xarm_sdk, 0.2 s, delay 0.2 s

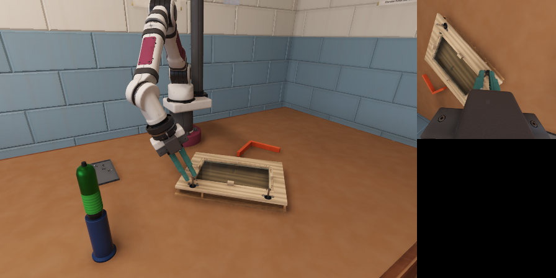R 393 -162 86, 10 40 -91, -12 -91 -40, 11. Camera 873 -397 426, -78 48 -40, 52 86 2
arm.set_servo_cartesian([393.5, -162.1, 86.1, -156.1, -2.5, -8.4])
arm.set_gripper_position(118)

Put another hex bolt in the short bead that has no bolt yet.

arm.set_servo_cartesian([340.8, -213.4, 82.7, -150.1, 7.6, -33.9])
